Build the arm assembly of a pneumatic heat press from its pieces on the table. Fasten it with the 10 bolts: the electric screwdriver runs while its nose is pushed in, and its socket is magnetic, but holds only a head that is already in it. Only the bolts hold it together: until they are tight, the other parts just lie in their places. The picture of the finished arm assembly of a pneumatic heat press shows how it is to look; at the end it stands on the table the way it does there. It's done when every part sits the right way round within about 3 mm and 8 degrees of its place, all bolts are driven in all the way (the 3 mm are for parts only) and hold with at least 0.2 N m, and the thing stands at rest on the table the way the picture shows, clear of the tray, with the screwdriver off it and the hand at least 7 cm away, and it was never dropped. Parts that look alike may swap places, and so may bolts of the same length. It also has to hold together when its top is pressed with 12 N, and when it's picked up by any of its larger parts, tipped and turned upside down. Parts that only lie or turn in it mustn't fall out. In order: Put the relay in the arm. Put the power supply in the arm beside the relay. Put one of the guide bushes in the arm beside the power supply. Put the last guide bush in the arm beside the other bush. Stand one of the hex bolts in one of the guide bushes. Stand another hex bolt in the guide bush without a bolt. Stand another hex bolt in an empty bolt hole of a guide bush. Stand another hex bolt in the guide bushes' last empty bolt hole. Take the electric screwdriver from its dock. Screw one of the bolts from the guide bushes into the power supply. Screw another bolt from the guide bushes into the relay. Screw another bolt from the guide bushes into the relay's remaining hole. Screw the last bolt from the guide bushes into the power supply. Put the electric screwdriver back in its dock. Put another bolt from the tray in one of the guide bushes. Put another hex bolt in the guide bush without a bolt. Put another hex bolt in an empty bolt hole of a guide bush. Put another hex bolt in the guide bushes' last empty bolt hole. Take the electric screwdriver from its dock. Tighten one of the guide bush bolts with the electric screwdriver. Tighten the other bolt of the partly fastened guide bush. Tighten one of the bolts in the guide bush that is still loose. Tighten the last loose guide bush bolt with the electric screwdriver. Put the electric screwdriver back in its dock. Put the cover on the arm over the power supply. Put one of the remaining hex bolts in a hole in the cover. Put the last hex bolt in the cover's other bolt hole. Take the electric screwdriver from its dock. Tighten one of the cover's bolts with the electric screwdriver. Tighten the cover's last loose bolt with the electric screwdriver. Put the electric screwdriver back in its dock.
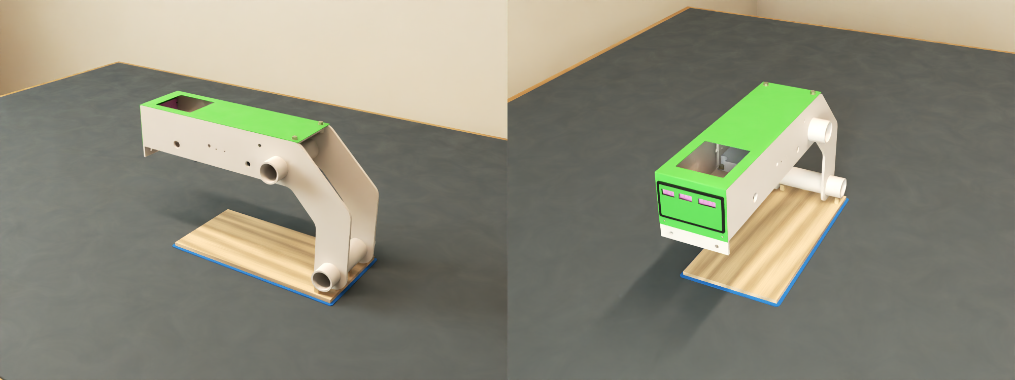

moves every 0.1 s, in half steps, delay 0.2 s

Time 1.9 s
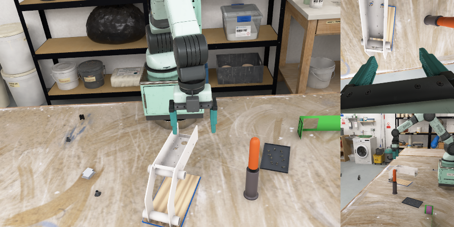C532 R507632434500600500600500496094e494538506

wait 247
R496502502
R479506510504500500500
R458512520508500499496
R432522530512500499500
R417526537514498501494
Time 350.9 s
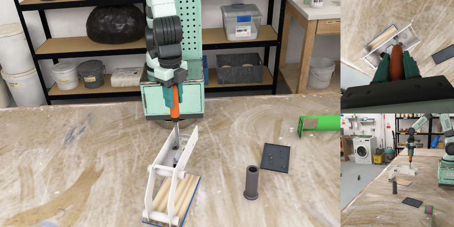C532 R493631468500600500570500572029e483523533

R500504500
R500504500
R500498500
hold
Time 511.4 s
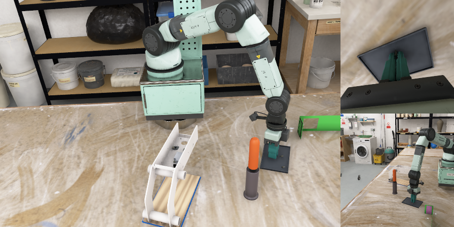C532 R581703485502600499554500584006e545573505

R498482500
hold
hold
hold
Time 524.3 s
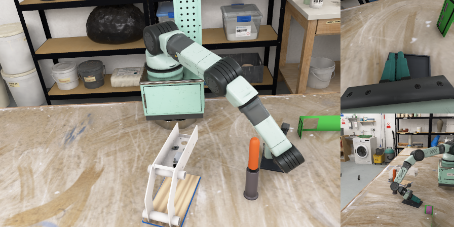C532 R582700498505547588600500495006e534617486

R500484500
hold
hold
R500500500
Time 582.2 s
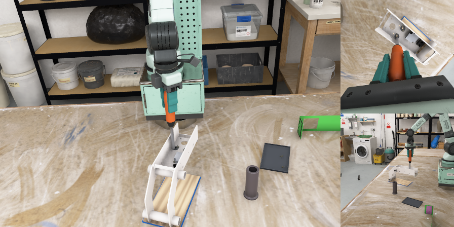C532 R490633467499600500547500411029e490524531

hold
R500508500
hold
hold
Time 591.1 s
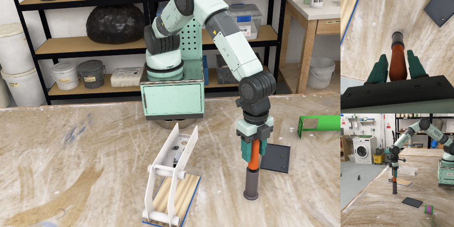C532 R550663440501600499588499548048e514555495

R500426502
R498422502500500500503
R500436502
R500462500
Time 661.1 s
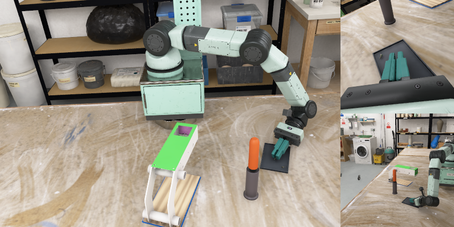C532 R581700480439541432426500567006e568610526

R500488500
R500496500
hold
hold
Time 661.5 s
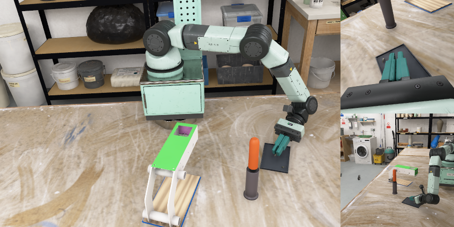C532 R581696480439541432426500567006e568607526

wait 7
R494496495502498498500
R479490484507494493500
R459480469513490489500
R442470459519486484500
R430464452525482482500
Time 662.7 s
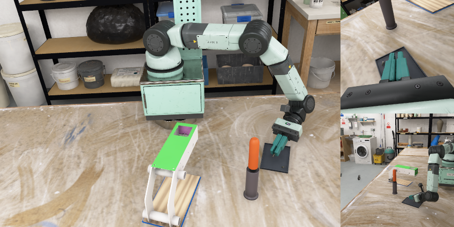C532 R577694477444547432423500564006e566598522

R426464452527482482500
R424464452529482483500
R426464454529482483500
R426464452529482483500
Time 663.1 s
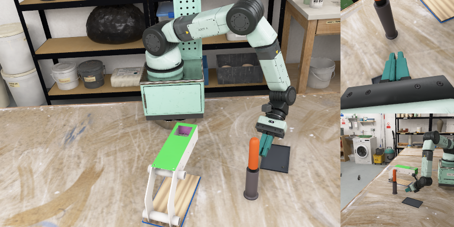C532 R561686466460566436415500552005e551574511

R426464452529480485500e390420459
R422462453531480487500
R422462453531480487500
R422460453531482487500
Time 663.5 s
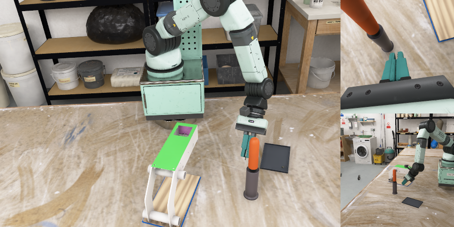C532 R545678456477582448408499539005e528556503

R424462456529482489500
R424462456529482491500
R426462456529480491500
R428462458532480493500
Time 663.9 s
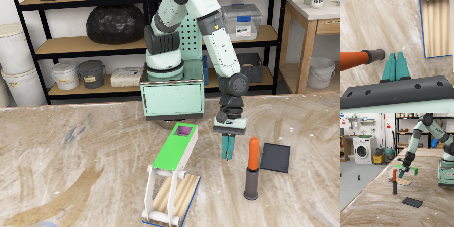C532 R528670447490593465404500527005e503547499

R422462457532480495500
R420460457532480495500
R416460457534480495500
R418460457534480497500
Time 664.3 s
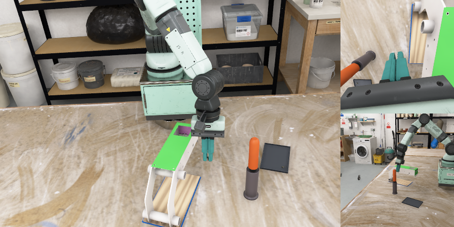C532 R512661437498599486401499513005e474550494

R420462459532480499500
R426468462530482499500
R447490472520486500500
R466512483512492501500
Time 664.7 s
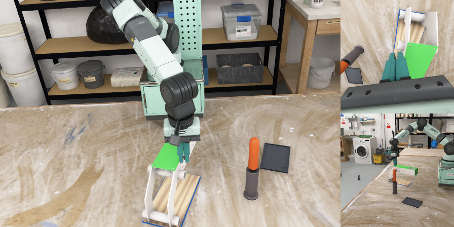C532 R495653429501600510400501499005e461560489

R487520493506496503500
R496516498
R500512500
R500508500
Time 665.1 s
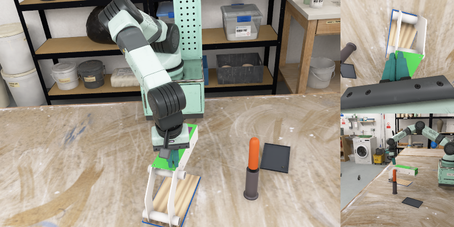C532 R491655426499599516400500495005e460566486

hold
hold
hold
hold
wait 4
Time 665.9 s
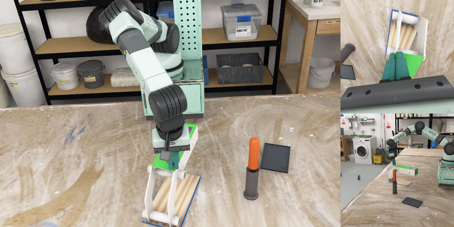C532 R491656426499599516400500495005e461566486

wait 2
R500502498
R500506498
R500506500
R500506500
R500506500
R500506500
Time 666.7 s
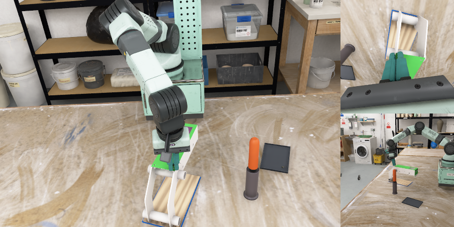C532 R491658426499599516400500495005e461567485

R500504500
R500500500
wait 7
R500498498
R500496498
R498498496
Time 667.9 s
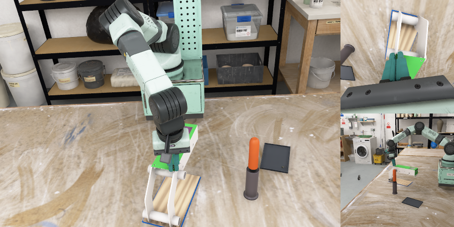C532 R491658426499599516400500495005e461567485

hold
R498500496
R500500498
R500502498
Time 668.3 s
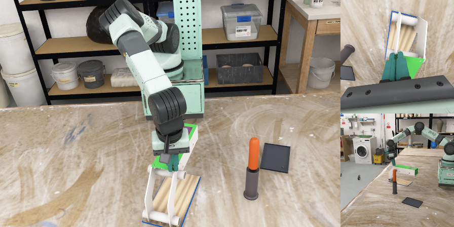C532 R490658425499599516400500495005e461567485

R502504500
R500504500
R500504500
R500504500
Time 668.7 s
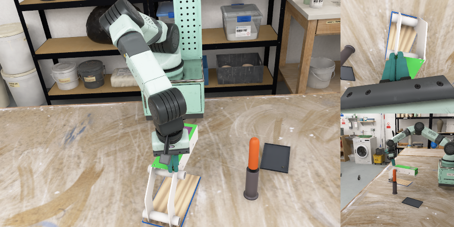C532 R490658425499599516400500495005e461568485

R500504500
R500504500
R500504500
R500504500
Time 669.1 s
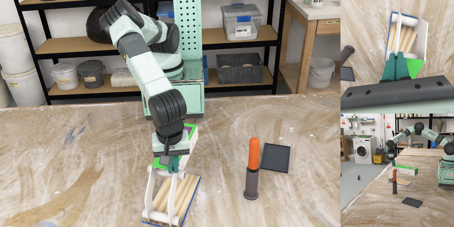C532 R490659425499599516400500495005e461568484

R500504502
R500506502
R500500500
hold
hold
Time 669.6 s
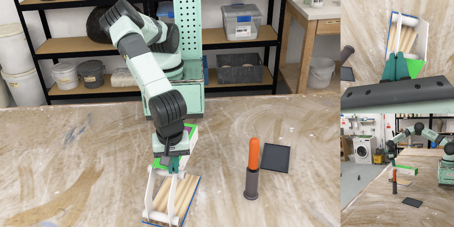C532 R490659425499599516400500495005e461568484

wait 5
R500502502
hold
R498504500
hold
R500500500
hold
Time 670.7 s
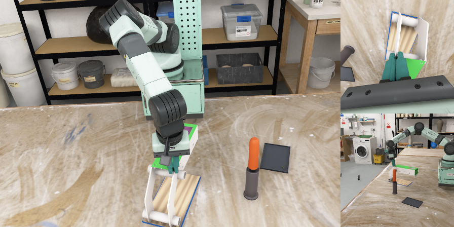C532 R490659425499599516400500495005e461568484

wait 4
R500500500500506500500
R498502500500522500500
R498504500500534500500
R496506500500540500500
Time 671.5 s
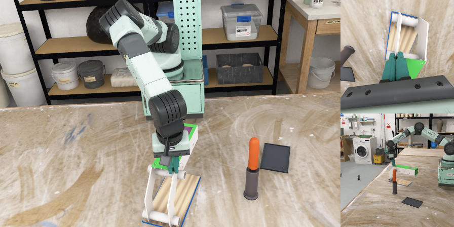C532 R490659425500599516400500499005e461568484

R496506500500540500500
R496506502498540500500
R496504502498540500500
R496504502500540500500
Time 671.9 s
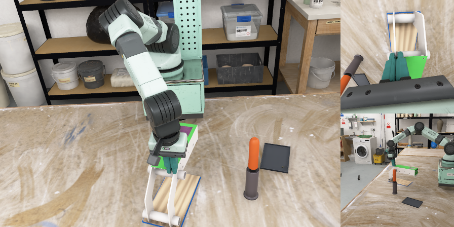C532 R490659425504599515404500527005e460567485

R496506502502540500500
R496506502500540500500
R498504502500540502500
R498504502500540502500
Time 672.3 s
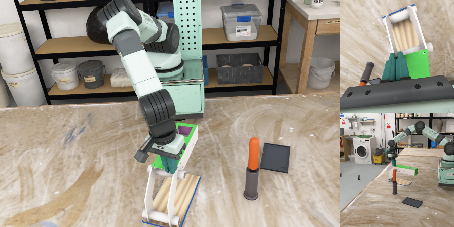C532 R489659426509599513416500554005e459564487

R498504502500540500500
R498506502500540500500
R498506502500540500500
R498504504500540500500
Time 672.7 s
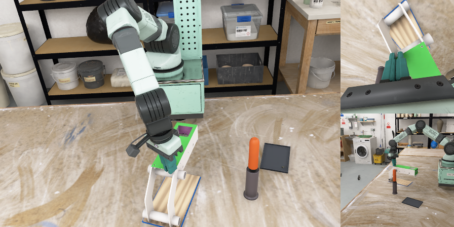C532 R489659426512599510435500576005e460562488

R498504504500540500500
R498504504500540502500
R498504504500540502500
R498506504500540500500
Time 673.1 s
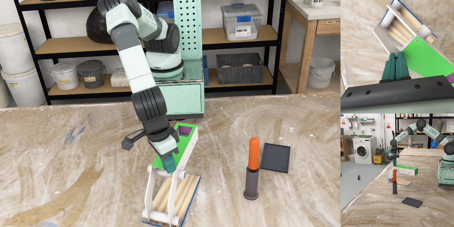C532 R488659427515599506460500592005e460559490

R500506504500540500500
R500504504500540500500
R500504504500540500500
R500506504502540500500
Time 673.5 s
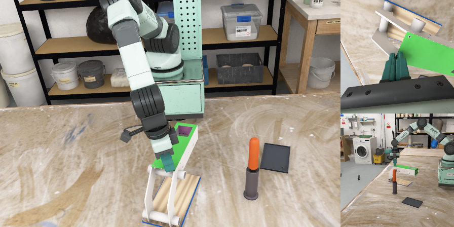C532 R488659427516599501489500599005e462555492

R500504504502540502500
R502504504500540502500
R502506504500540500500
R502504504500540500500
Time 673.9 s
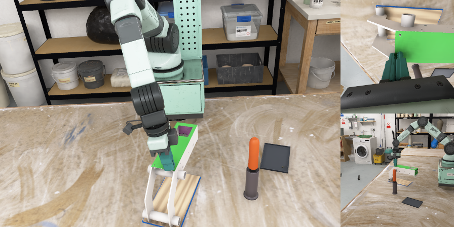C532 R488659428515599497519500598005e465552494

R502504504500540500500
R502504504500540500500
R502506504502540500500
R502506504502540500500
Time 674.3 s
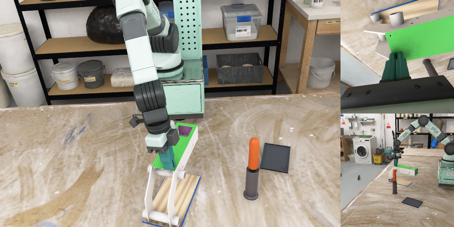C532 R488659429514599492547500588005e469549495

R502504504500540500500
R504504504500540500500
R504504502502540500500
R504504502502540500500
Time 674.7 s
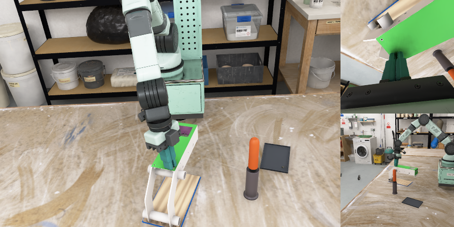C532 R489659429511599488571500571005e474547497

R504504502500540500500
R504504502500540500500
R504504502500540500500
R504504502500540500500
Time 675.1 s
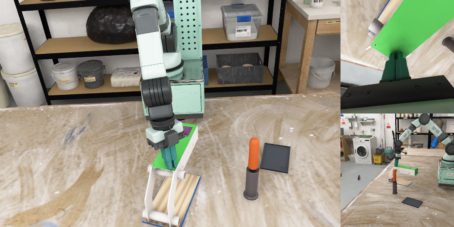C532 R489659430507599486588500547005e480546497

R504504502500538500500
R504504502500540500500
R504504502500540500500
R504504502500540498500
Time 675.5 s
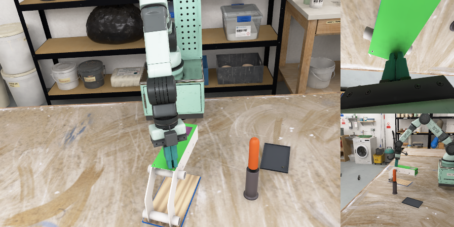C532 R490659430503599484598500519005e486545498

R504504500502534498500
R502504500502518500500
hold
hold
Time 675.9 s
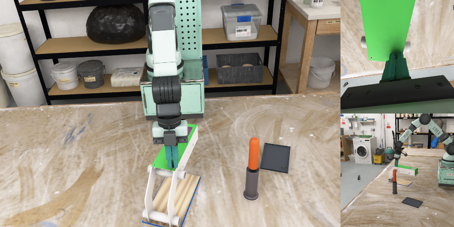C532 R490659430499599484600500493005e491545498

hold
R500504500500500500500
R502504500500512500500
R504506500500528500500
R504504500500538500500
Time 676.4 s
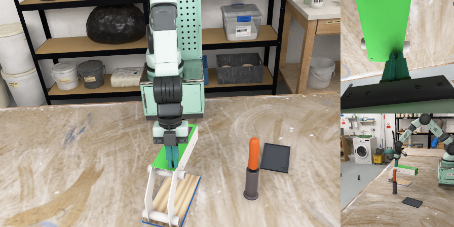C532 R491659430498599484599500489005e492545498

R504504500500540500500
R504504500500540500500
R504504500500540500500
R504504500502540498500
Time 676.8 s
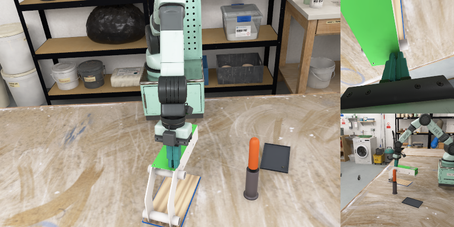C532 R491659430493599485592500461005e499546498

R504504500502538498500
R504506500500540500500
R504506498500540500500
R504504498500540500500
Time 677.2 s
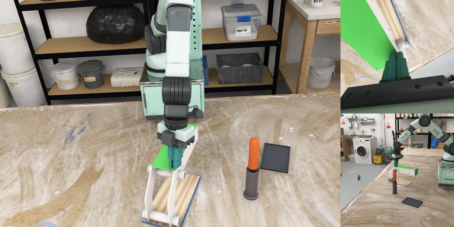C532 R492659430490599488577500436005e505548498

R502504498500540500500
R502504498500540500500
R502504498500540498500
R502504498500540498500
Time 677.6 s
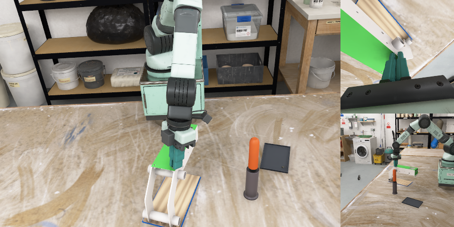C532 R492659429486599491555500416005e510551497

R502506498500540500500
R502504498502540500500
R502504498502540500500
R502504498500540500500
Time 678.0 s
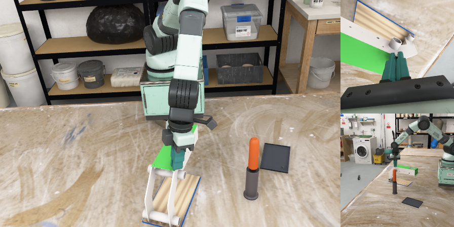C532 R493659428485599496528500404005e514554496

R500504498500540500500
R500504498500540500500
R500504498500540500500
R500504498500540500500
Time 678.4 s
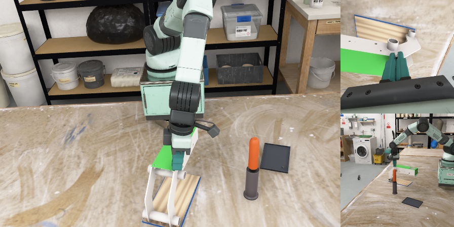C532 R493659428484599500498500400005e516557495

R500506498500540500500
R500506498500540500500
R500504498500540500500
R498504498500540500500
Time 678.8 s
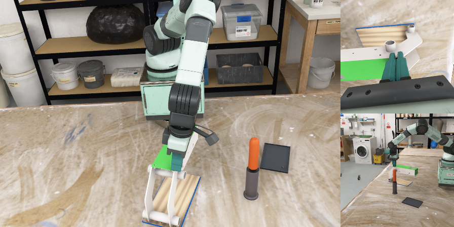C532 R493659427485599505469500405005e518561493

R498504498500540500500
R498504498500540500500
R498504498500540500500
R498504498500540500500
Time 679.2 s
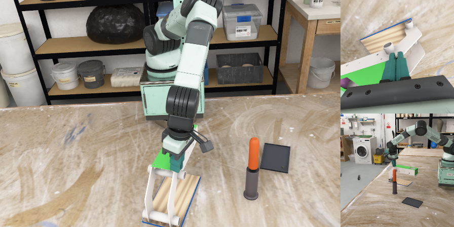C532 R492659426487599509443500418005e519564491

R498504498500540500500
R498504498500540500500
R496504498500540500500
R496504498500540500500
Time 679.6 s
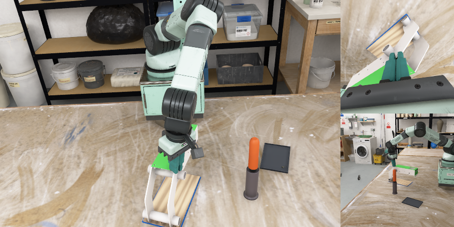C532 R492659426490599512421500438005e519567489

R496504498500540500500
R496504498500540500500
R496504500498540500500
R496504500498540500500
